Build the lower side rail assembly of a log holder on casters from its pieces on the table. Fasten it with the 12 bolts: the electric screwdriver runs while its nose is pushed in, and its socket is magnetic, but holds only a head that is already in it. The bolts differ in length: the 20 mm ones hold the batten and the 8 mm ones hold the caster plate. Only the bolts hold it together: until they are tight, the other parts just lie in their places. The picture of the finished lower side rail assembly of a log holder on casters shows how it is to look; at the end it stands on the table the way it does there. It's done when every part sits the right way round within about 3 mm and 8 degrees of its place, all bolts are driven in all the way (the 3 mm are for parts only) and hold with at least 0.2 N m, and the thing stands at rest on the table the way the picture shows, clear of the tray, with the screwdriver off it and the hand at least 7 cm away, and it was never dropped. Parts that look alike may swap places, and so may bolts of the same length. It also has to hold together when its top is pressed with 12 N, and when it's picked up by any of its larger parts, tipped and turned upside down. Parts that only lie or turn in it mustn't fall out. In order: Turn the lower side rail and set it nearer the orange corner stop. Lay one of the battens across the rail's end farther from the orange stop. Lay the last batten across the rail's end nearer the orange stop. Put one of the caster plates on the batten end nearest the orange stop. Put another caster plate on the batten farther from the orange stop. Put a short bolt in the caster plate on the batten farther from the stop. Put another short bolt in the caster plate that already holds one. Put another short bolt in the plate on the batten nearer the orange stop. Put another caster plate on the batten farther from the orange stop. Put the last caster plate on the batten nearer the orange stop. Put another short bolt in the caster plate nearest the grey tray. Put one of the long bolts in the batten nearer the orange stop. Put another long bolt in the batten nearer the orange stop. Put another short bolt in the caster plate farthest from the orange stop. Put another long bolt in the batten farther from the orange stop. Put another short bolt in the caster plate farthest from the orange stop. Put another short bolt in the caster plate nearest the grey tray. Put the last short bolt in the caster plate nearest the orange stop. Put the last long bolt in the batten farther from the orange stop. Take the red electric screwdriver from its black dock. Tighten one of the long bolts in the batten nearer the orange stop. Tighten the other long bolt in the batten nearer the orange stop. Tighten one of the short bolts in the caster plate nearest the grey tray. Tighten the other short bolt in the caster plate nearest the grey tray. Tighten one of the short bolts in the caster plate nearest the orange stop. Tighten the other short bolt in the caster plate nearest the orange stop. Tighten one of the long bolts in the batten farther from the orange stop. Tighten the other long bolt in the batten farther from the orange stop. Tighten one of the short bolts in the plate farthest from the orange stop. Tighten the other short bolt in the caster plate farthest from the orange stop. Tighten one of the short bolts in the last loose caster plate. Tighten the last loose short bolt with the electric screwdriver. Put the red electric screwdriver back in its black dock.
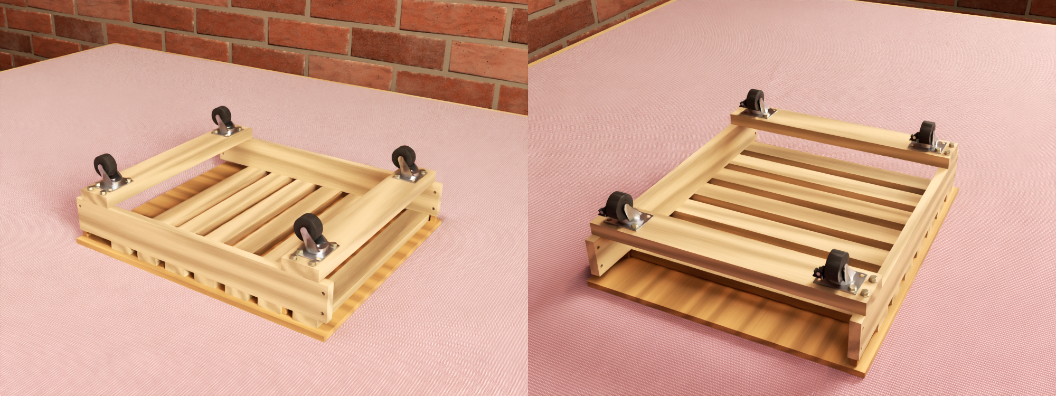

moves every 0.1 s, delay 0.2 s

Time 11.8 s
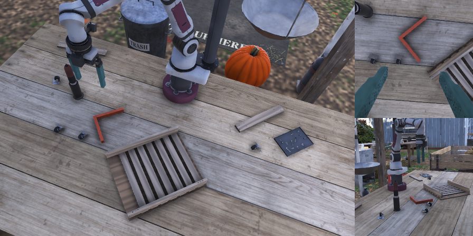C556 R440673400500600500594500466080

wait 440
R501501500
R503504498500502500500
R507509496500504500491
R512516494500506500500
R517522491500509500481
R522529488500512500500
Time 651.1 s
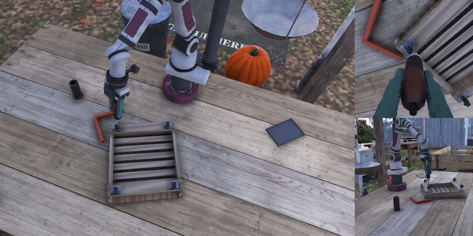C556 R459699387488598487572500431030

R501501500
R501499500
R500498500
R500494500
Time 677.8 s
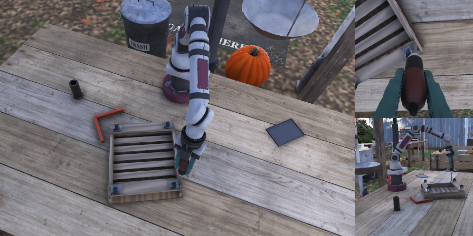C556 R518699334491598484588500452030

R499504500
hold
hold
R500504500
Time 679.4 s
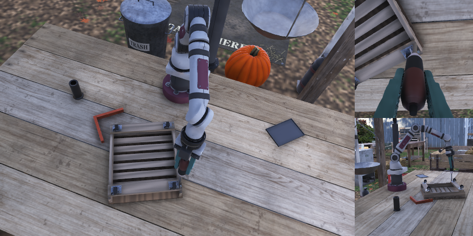C556 R518699335491598484588500452030

hold
hold
hold
hold
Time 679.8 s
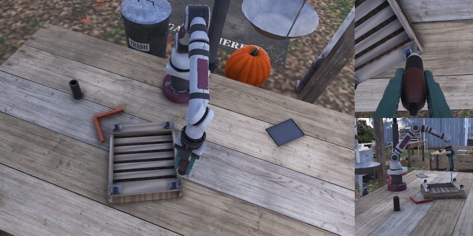C556 R518699335491598484588500452030

hold
hold
hold
hold
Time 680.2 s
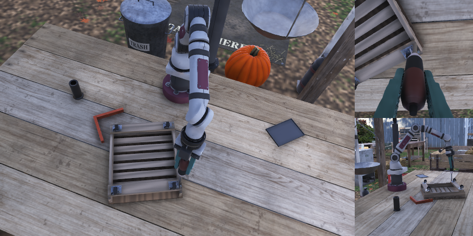C556 R518699335491598484588500452030

hold
R500503501
R500501500
R500497499
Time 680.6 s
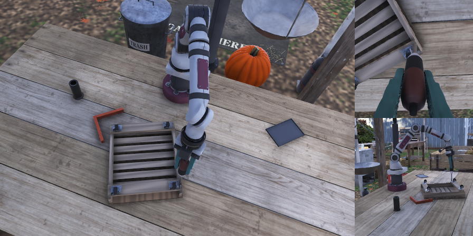C556 R518699335491598484588500452030

R499494498
R500490495
R500485492
R500485492
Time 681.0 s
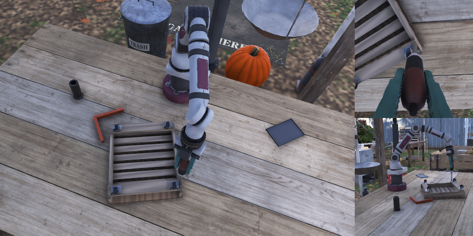C556 R518697334492598485588500452030

R500488492
R501492493
R501496495
R500498497
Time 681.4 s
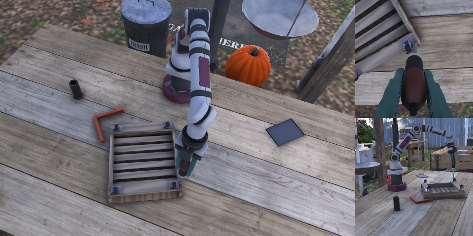C556 R519691330491598484588500452030

hold
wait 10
R500500501
R501504501
R501508502
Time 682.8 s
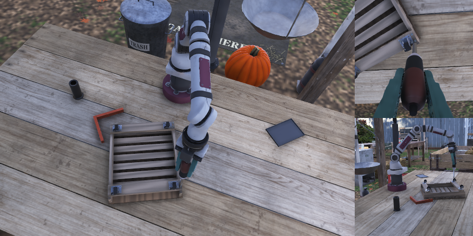C556 R519691329491598484588500452030

R501509501
R501507501
R500504500
R500503500
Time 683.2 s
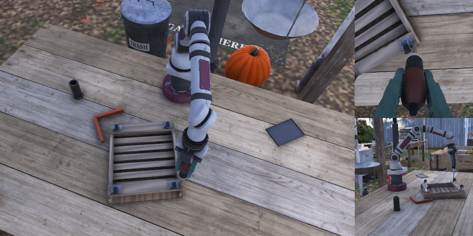C556 R519694330491598484588500452030

R500503500
R500503501
R500504501
R500506501501500500500
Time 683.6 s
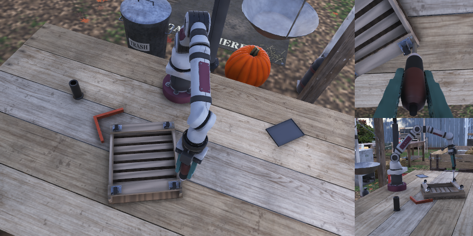C556 R519696330491598484588500452030

R500507501
R500507502
hold
R499504501
